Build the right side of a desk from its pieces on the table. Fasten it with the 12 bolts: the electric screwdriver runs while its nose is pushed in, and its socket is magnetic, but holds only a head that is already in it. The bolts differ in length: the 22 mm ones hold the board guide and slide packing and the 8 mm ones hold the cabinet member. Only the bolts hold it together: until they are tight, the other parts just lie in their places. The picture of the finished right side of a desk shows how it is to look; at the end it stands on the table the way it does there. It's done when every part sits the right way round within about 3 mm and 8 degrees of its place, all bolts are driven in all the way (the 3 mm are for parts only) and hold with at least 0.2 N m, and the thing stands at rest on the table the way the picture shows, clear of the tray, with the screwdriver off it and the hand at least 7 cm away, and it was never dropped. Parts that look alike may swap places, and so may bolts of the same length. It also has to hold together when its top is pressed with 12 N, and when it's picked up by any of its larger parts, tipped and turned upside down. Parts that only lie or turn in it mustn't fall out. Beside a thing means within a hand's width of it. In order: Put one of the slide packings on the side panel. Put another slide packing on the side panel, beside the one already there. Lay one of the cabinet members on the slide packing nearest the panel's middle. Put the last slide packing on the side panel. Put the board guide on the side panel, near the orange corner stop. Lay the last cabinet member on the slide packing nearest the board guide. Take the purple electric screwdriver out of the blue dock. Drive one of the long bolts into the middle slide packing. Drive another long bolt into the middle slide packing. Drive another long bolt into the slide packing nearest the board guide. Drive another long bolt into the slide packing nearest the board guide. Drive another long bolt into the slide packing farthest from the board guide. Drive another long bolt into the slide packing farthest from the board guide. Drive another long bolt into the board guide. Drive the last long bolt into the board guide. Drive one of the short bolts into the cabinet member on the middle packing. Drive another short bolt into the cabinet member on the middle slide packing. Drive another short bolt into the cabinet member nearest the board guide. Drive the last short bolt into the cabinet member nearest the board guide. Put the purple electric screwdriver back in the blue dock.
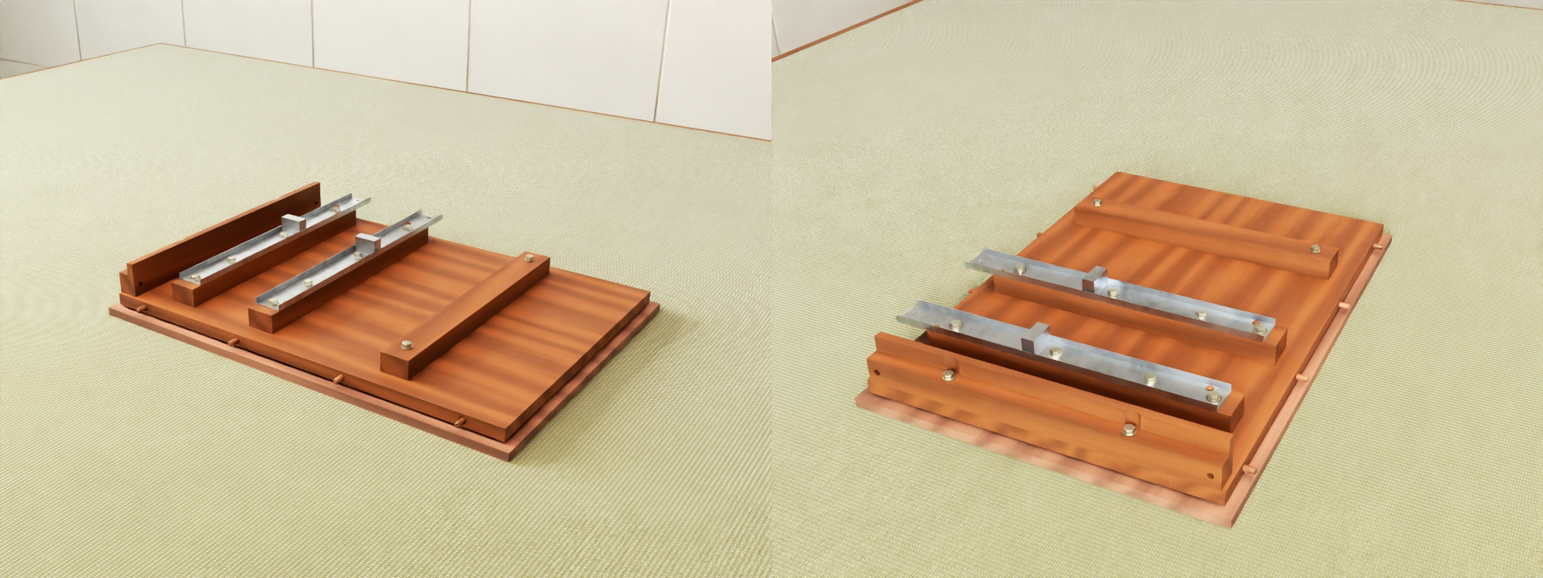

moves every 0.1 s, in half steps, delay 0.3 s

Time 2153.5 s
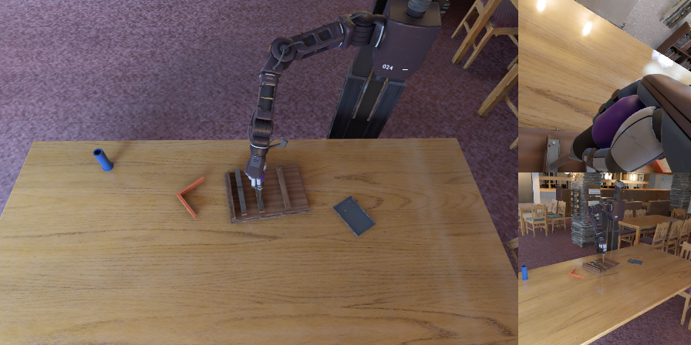C559 R503754392511599497466501406023t513520605i519555604m505556604r491536547l482535542e521683476

hold
Rt501515496
hold
hold
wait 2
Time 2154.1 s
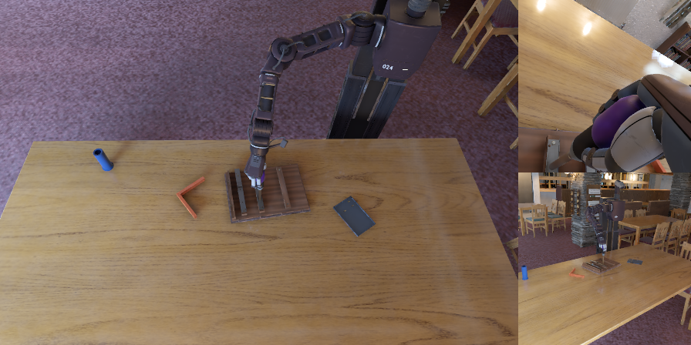C559 R503754392511599497466501406023t513520605i519555604m505556604r491536547l482535542e521683476

hold
hold
Rt501515496
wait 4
R504498502
R504502502t501512497i499492498m500495499
Rt500505499i500497499m500498499
R504502504t500499500i500501500m500501500
Rt500498500i500502500m500502500
Rt500499500i500501500m500501500
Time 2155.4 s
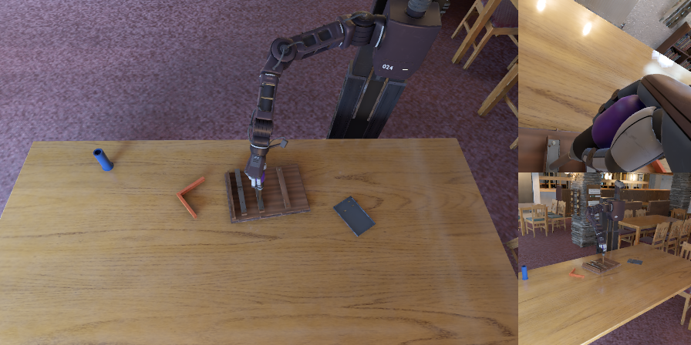C559 R503754392511599497466501406023t512520605i519555604m505556604r491536547l482535542e521683476

Rt500498500i500502500m500502500
Rt500497500i500503500m500503500
hold
hold
R502500500500500498500
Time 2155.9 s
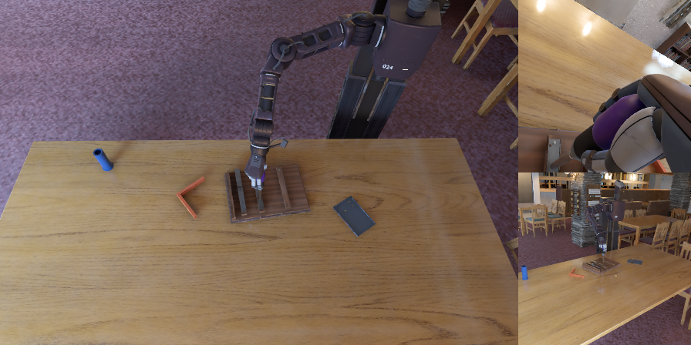C559 R503754393511599497466501406028t512517605i520558605m505559604r491536547l482535542e521683476

R504500500498500496500
R504500500498500494500
R504500502498500494500
R504500502498500496500
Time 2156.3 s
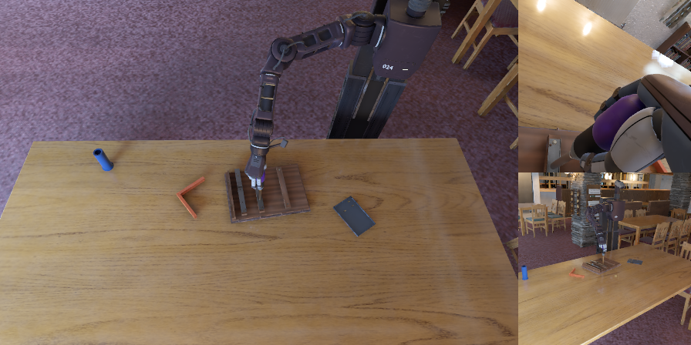C559 R503754393512599497465501406033t512515605i520560605m505561604r491536547l482535542e521684476

hold
hold
Rt501502500i500502501m500501501r500497508l501498507
Rt501507499i500499500m500499500
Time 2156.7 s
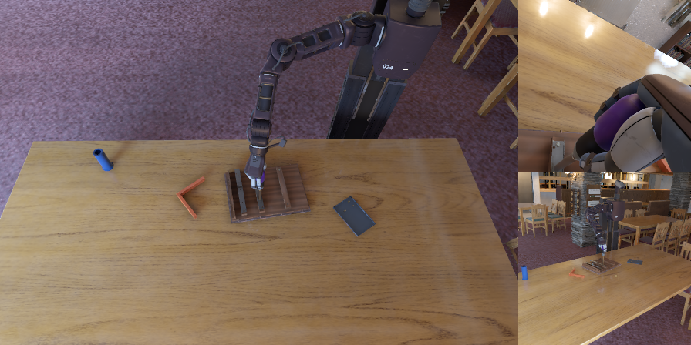C559 R504754393515599495466501406033t512515605i520560605m505561604r491536547l482535542e521684477

Rt501512498i500496499m500496499r500499504l500499504
Rt501516496i499493498m500493498r500501498l500500498
R502498500t501516496i499493499m500493498r500500498l500500498
Rt501516495i499494499m500493498r500500498l500500498
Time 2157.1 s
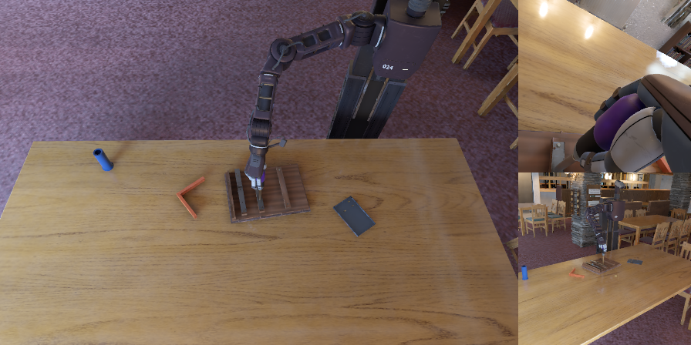C559 R504754393515599495466501406029t513519604i520560605m505561605r492533554l482533548e521684477

Rr500500498l500501498
hold
Rt500516496r500500498l500501498
Rr500501498
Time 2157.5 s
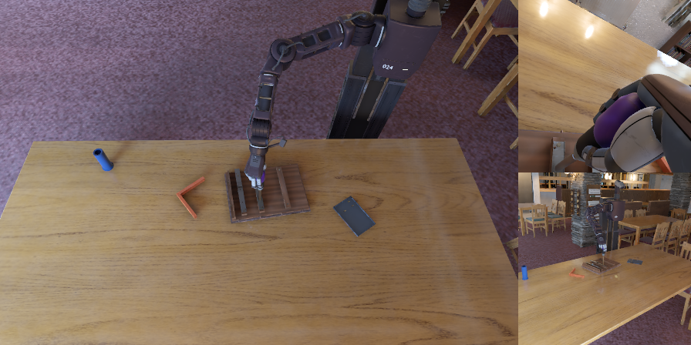C559 R504754393516599495466501406023t514522604i519556604m505558604r492534551l482533546e521684477

Rl500501498
Rr500501498
hold
Rr500501499
Rt499516495
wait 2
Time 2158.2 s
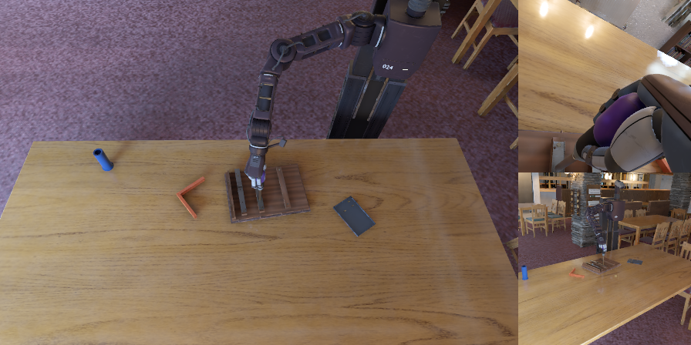C559 R504754393516599495466501406023t514522604i519556604m505558604r492535547l482535543e521684477

Ri500495499
hold
hold
hold
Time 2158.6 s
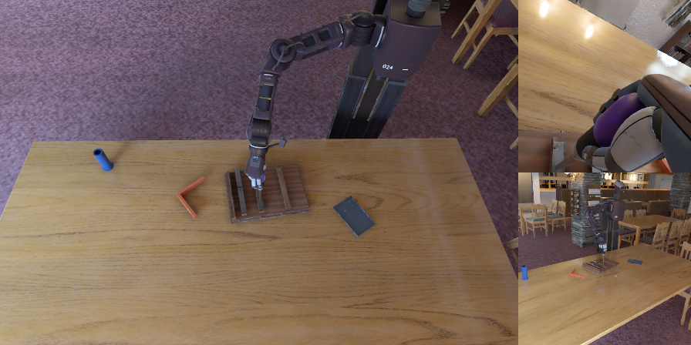C559 R504754393516599495466501406022t513522604i519556604m505558604r492536547l482535542e521684477

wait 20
Rt500516495
Rt501520493i499493498m500491497
R504504502t501526490i499490497m500488496
R504508502t502527490i499489497
R502512500500502500500t502528489i498488497m499486496
R500516500
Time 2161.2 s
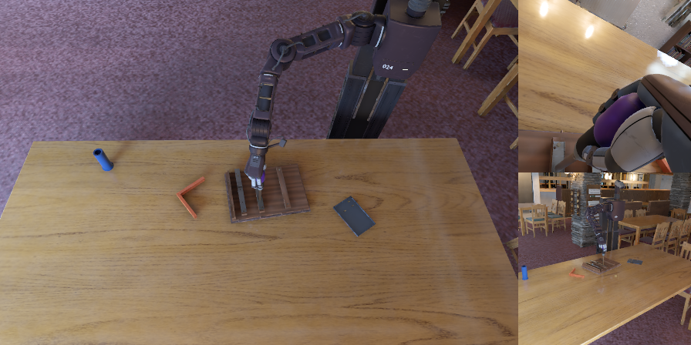C559 R504754393516599495466501406022t513522604i520555604m505558604r492536547l482535542e521684477

R502518500
R502520502
R502524504i499489496m500488495
R500526504
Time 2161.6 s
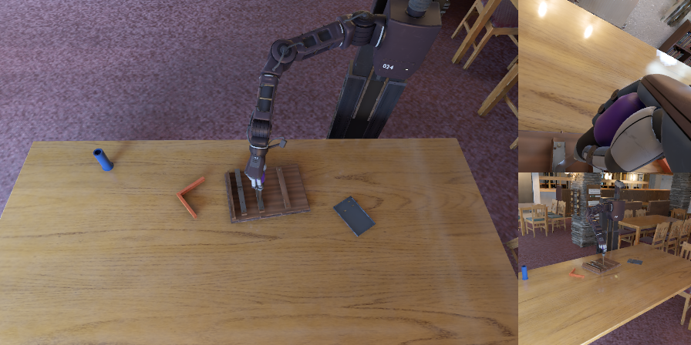C559 R504755392516599495465501406021t514522604i519554605m505557605r492536547l482535542e521685476

R500526502m500488495
R500526502502502500500
R502526502t501529489
hold
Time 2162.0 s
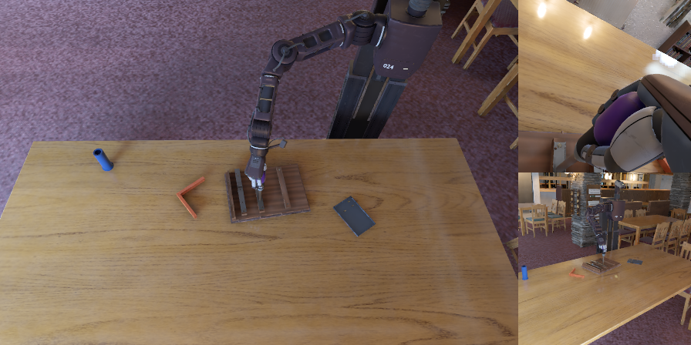C559 R504756392515599494465500406021t515522604i520554604m505556604r492536547l482535542e522686476

hold
hold
R502526502
hold
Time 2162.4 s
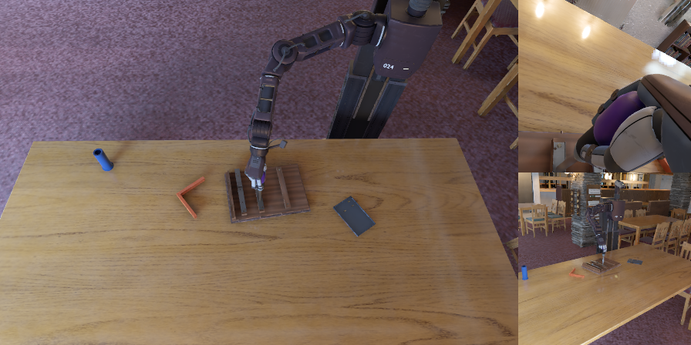C559 R504756392515599494464500407020t515522604i520554604m505556604r492536547l482535542e522686476

hold
R502526502502502500500
hold
hold
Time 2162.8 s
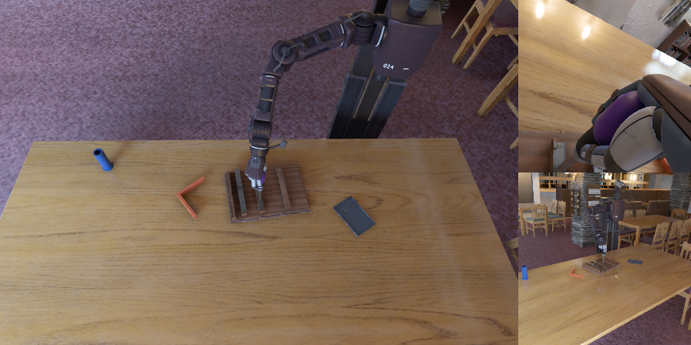C559 R504756392515599494464500407020t515522604i520554604m505556604r492536547l482535542e522686476

hold
R502526502
hold
R502526504
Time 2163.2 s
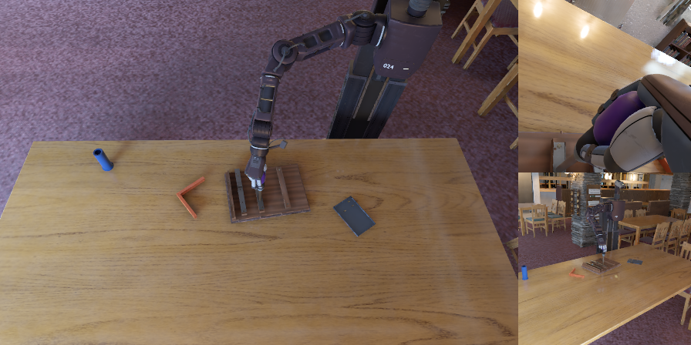C559 R504756392515599493463499407020t515522604i520554604m505556604r492536547l482535542e522686476

R502526502504502500500
hold
R502526500
hold
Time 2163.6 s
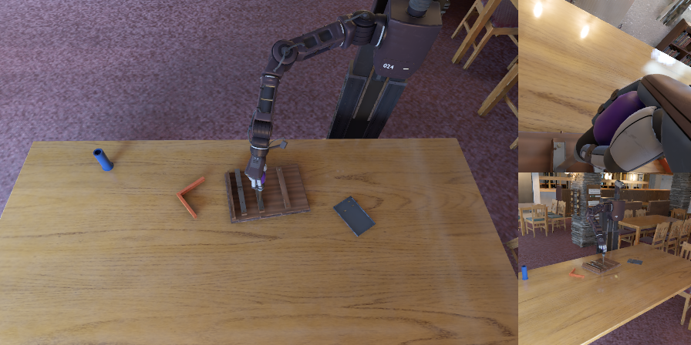C559 R504756392515599493463499407020t515522604i520554604m505556604r492536547l482535542e522686476

hold
R502526504502500500500
hold
hold
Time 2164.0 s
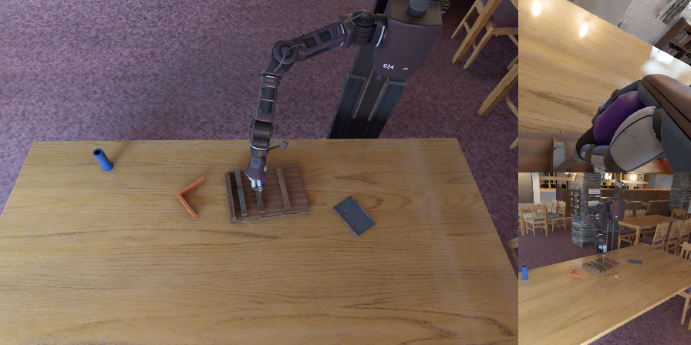C559 R504756392515599494462500408020t515522604i520554604m505556604r492536547l482535542e522686475

R502526502
hold
R500504496500500500500
hold
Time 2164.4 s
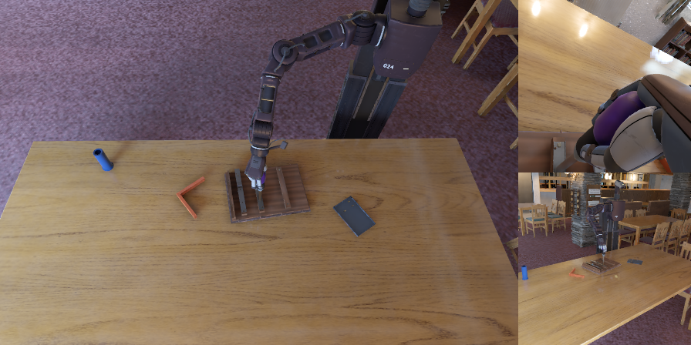C559 R504757392515599493462500408020t514522604i520553604m505557604r492536547l482535542e522686475

Rt503529488
R502506500
hold
hold
